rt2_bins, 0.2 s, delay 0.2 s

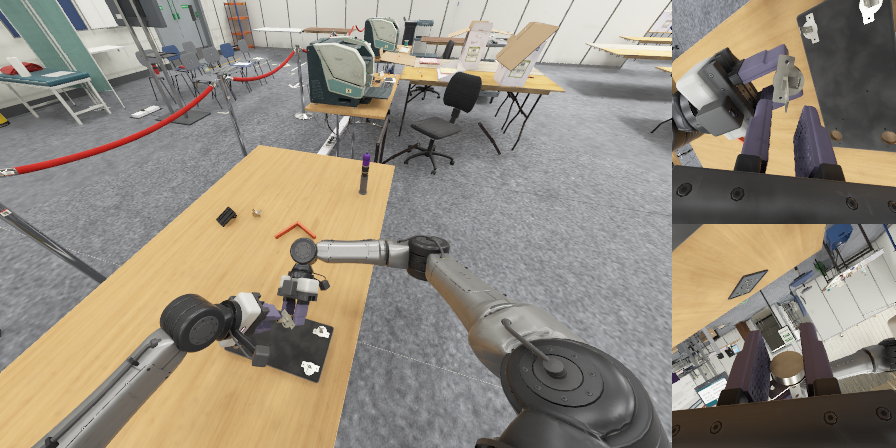R 441 -164 947, -45 76 -47, -88 -29 36, 28. L 461 -118 1013, -14 -57 -81, 16 79 -59, 22. Base. Head -50 46. Camera 211 -62 1533, 45 -53 -72, -77 -64 0

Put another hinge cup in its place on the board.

0 128 128 128 128 128 128 254 128 128 126 129 129 131 195 128 128 128 128 128
